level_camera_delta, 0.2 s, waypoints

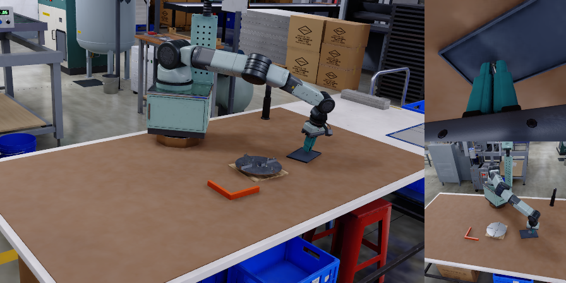R 461 711 1922, -13 97 18, -81 0 -59, 6. Camera 739, 2 35 94, 100 -7 0

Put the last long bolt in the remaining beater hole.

R501500501500518500494
